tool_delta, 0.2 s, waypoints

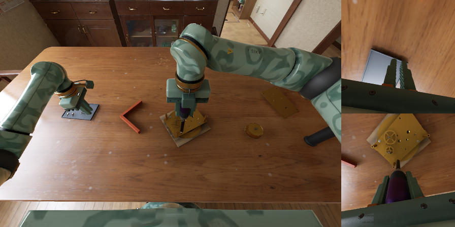R 45 354 253, 0 100 -1, 100 0 -2, 33. L -376 489 357, 9 100 1, 6 1 -100, 9. Base. Head 0 55. Camera 533, 0 82 57, 100 0 0

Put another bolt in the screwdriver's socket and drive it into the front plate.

R500500499500500500467 L472493501499492519501
